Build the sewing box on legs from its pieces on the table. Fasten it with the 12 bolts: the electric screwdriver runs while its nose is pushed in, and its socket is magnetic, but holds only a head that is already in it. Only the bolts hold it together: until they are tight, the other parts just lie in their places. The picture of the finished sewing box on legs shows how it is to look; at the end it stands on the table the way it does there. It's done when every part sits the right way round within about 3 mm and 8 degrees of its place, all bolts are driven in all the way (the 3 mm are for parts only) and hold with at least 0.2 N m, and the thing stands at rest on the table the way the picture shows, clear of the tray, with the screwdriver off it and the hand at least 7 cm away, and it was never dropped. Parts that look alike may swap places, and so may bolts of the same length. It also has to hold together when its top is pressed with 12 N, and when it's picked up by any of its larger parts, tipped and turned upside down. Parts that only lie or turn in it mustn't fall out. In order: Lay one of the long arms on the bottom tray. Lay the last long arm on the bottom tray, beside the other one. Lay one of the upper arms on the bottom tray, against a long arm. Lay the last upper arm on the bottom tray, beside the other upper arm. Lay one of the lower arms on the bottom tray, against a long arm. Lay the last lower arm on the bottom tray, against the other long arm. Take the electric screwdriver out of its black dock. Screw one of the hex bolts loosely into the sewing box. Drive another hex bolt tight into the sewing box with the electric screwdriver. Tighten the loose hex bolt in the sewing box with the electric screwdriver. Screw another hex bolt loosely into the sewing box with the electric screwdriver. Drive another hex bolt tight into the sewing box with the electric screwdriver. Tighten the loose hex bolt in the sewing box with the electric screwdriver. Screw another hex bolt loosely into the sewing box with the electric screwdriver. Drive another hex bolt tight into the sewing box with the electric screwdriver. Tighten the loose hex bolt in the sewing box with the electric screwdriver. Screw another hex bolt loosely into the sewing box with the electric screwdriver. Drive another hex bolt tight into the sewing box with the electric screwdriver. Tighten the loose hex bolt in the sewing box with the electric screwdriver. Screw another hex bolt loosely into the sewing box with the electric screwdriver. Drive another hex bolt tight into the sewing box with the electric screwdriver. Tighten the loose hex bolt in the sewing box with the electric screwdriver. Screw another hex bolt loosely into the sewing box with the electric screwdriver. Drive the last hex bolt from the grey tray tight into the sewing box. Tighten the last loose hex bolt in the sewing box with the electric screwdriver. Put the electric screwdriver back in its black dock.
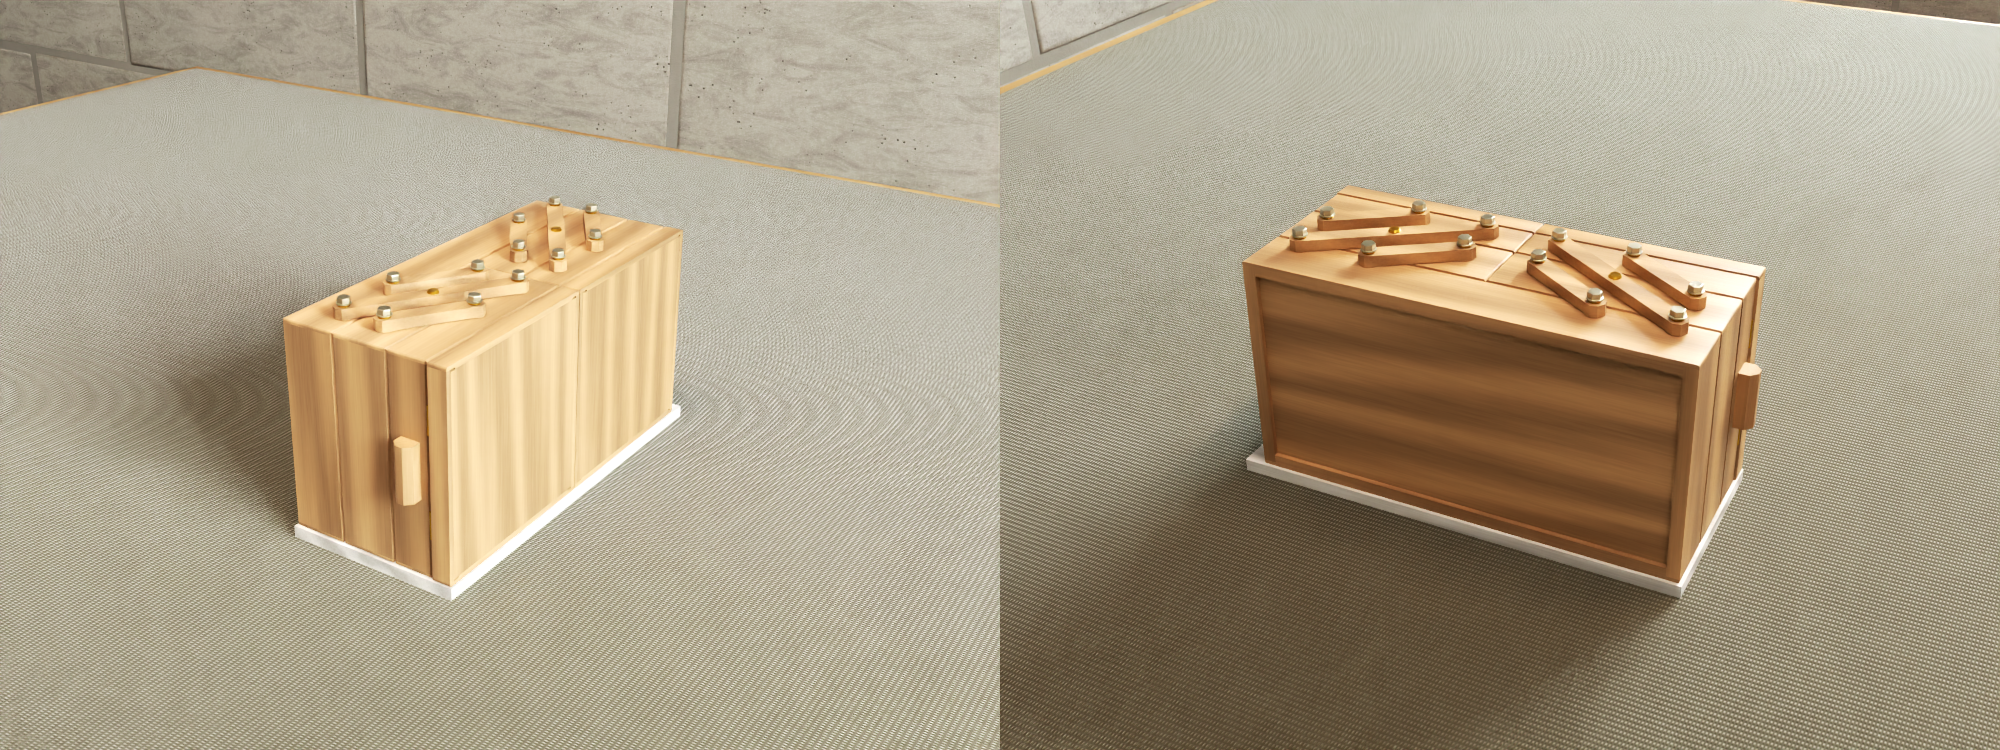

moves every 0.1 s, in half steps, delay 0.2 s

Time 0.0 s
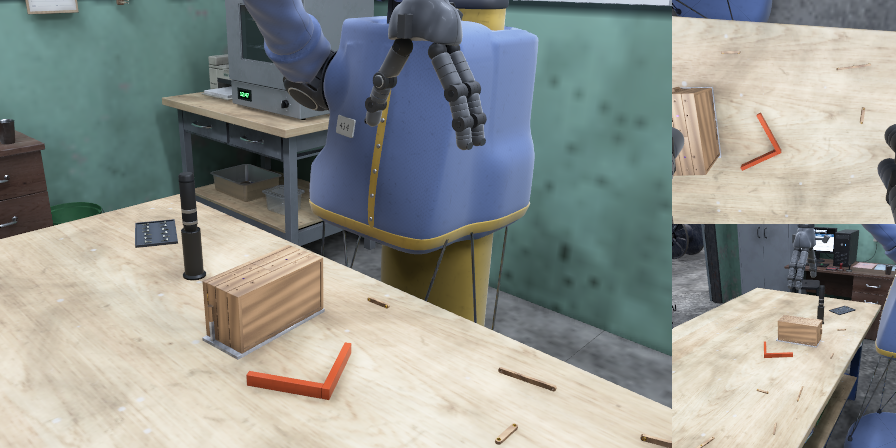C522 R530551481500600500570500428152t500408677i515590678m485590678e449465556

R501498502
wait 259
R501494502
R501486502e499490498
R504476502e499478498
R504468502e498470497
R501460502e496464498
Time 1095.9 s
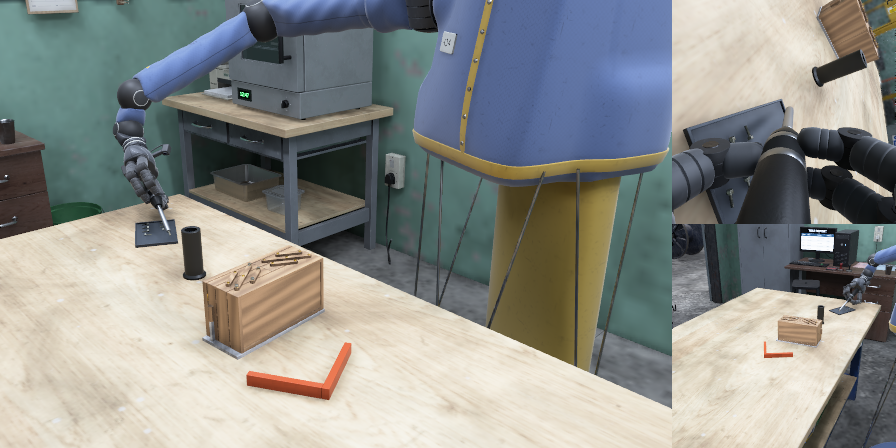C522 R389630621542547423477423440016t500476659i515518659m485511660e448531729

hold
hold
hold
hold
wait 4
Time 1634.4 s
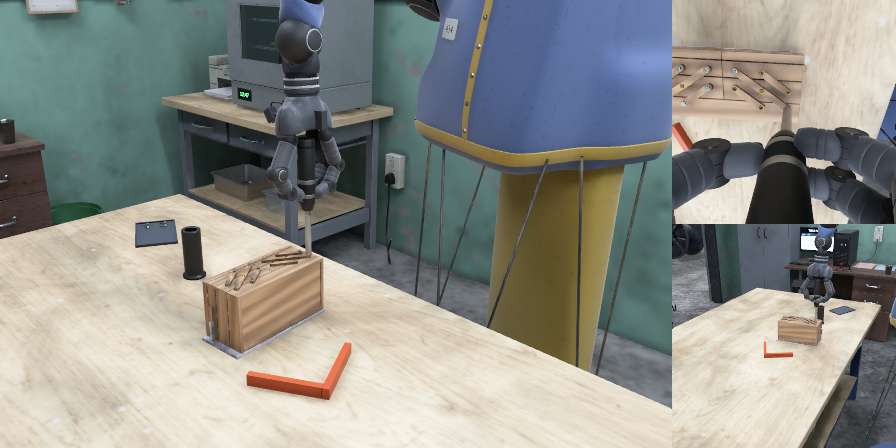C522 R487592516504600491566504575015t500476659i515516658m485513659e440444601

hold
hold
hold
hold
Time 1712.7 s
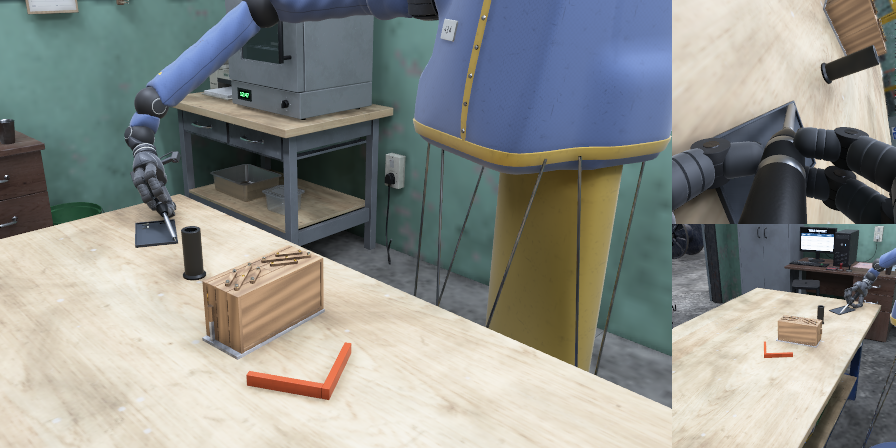C522 R393635621538548421476423441016t500476660i515516658m485513660e449521730

hold
hold
hold
hold
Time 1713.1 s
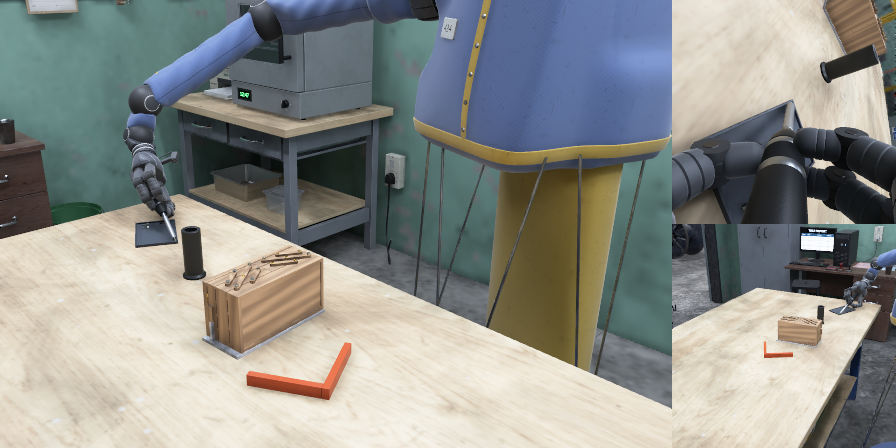C522 R393635621538548421476423441016t500476659i515516658m485513660e453534732

hold
R502496498
R500494500
R496488504
R492482506m500489493
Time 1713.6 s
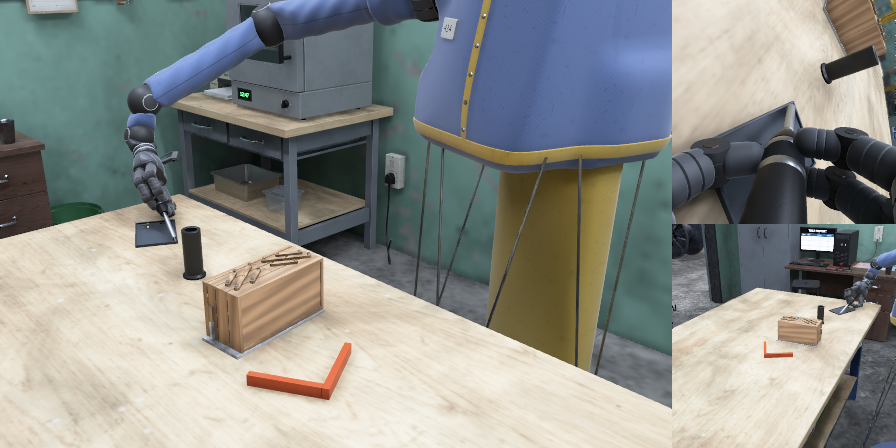C522 R393635621538548421476423441016t500476659i515516658m485513660e453534732

R492478500502498502500
R492474492504498504500
R494476490504498502500
hold
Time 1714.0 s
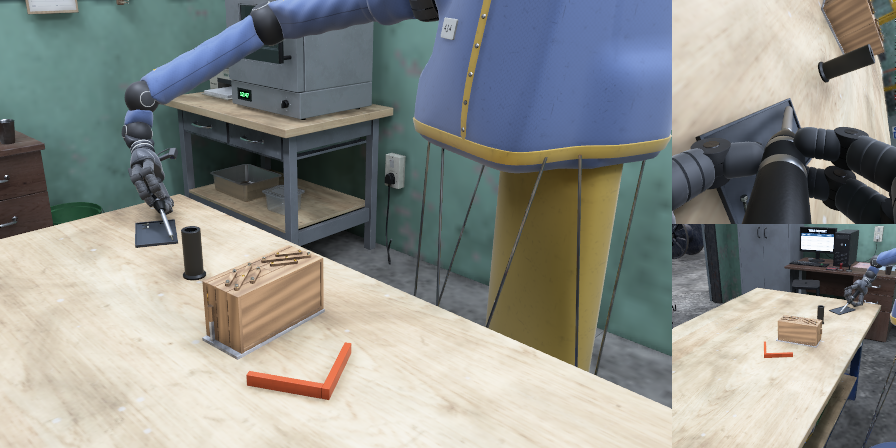C522 R391632621538549422477423440016t500476659i515516658m485513659e452532731

hold
hold
hold
hold
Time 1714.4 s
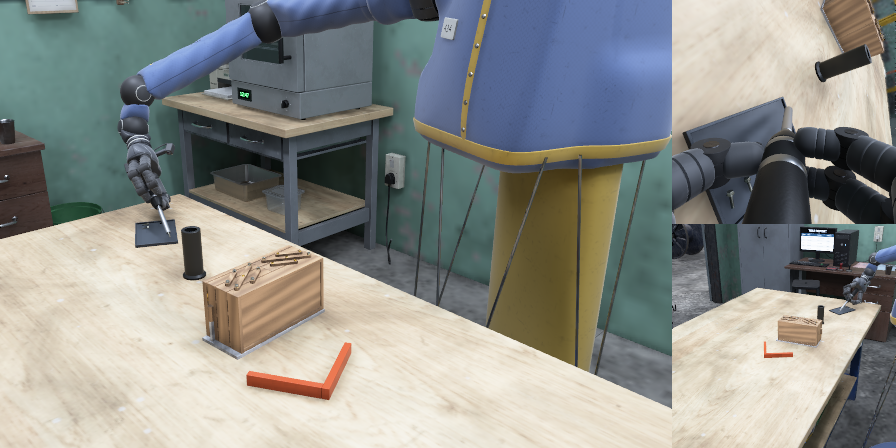C522 R390630621538550422477424439016t500476659i515516658m485513659e451532731

hold
Rm500490494
hold
hold
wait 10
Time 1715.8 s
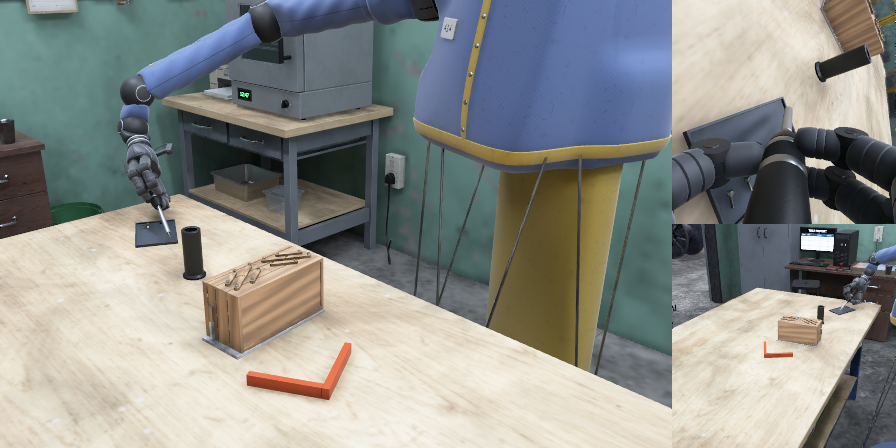C522 R390630620538550422477424439016t500476659i515516658m485513660e451532731

Rt500513493
hold
hold
hold
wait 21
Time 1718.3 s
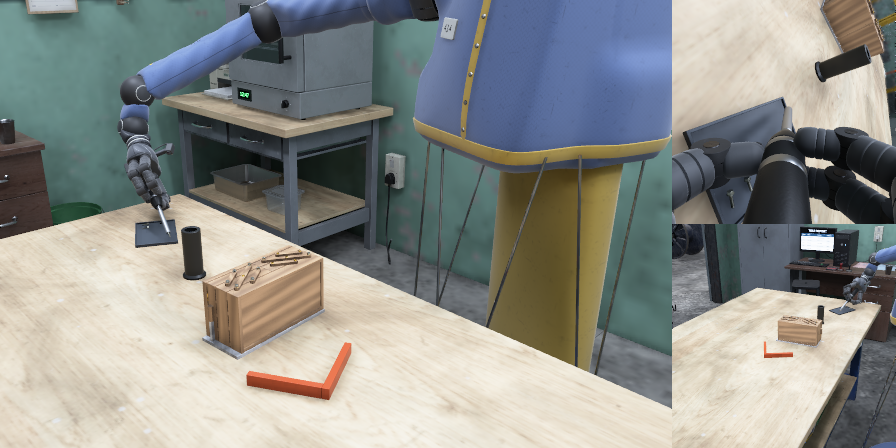C522 R390630620538550423477424439016t500476659i515516658m485513659e451532731

hold
hold
hold
hold
Rm500490495
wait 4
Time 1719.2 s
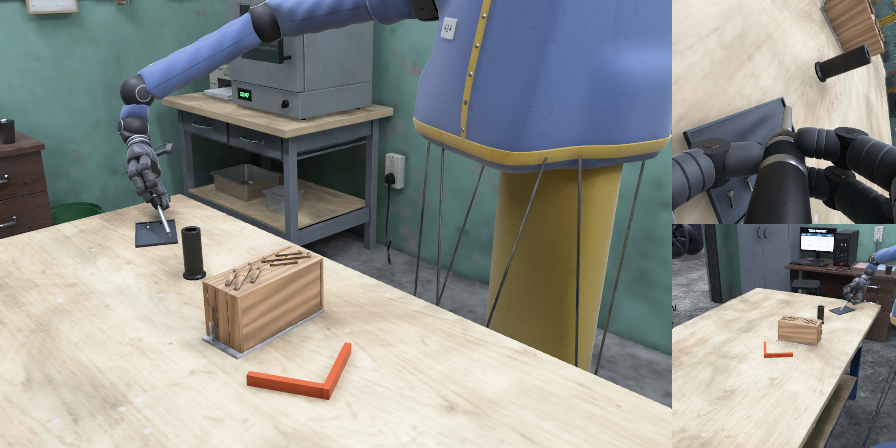C522 R390630620538550423477424439016t500476659i515516659m485513660e451532731

hold
hold
hold
hold
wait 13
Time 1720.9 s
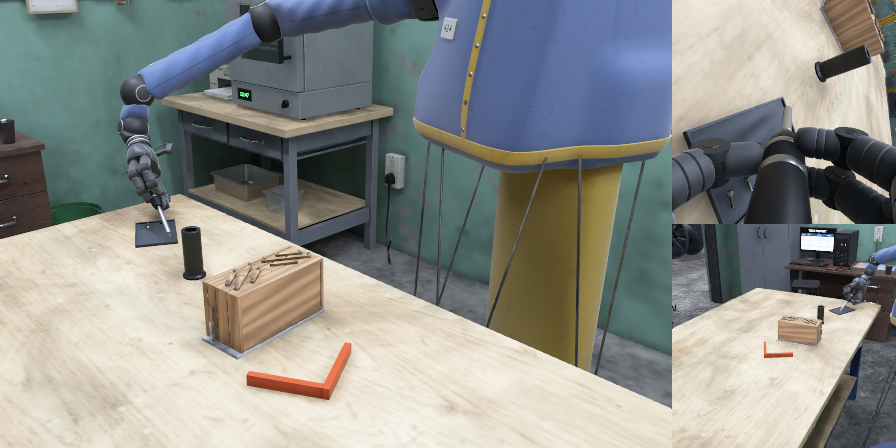C522 R390630620538550423477424439016t500476659i515516659m485513660e451532731

hold
hold
hold
hold
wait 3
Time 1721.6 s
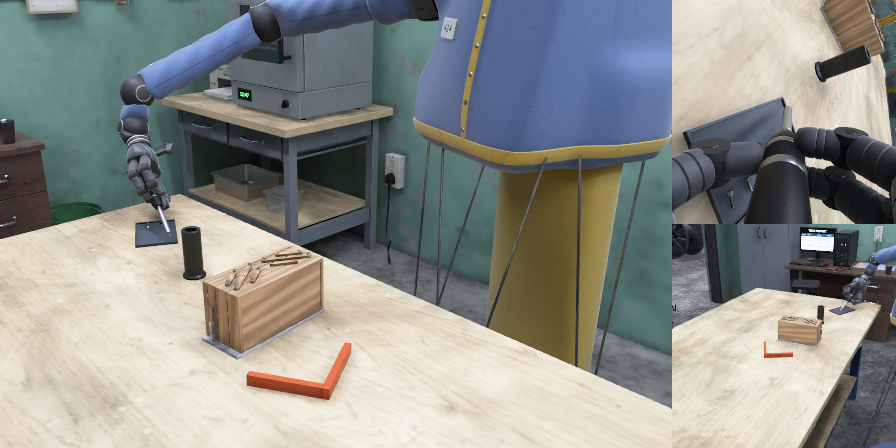C522 R390630620538550423477424439016t500476659i515516659m485513660e451532731

hold
hold
hold
hold
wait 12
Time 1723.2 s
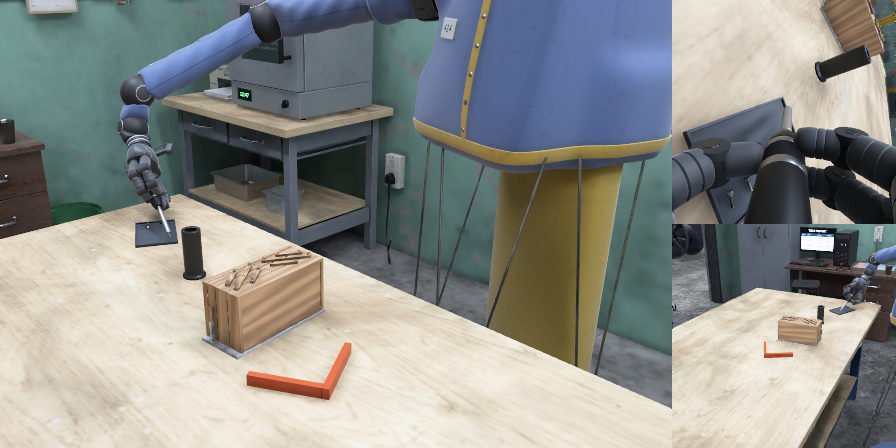C522 R390630620538550423477424439016t500476659i515516659m485513660e451532731

hold
hold
hold
hold
hold
Rm500491495
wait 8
Rt500513492
hold
hold
Rt500513493
hold
